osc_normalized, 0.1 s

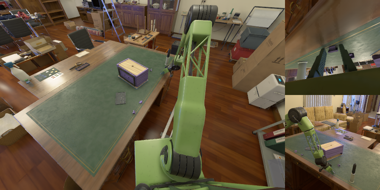R 947 -144 13, 51 33 -80, -55 84 0, 39. Base. Head -5 50. Camera 17 188 737, 64 -6 -77, -9 -100 0

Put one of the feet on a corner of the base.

[-0.001, 0.001, -0.005, 0.000, 0.000, 0.000, 0.25, 0.000, 0.000, 0.000, 0.000, 0.000]
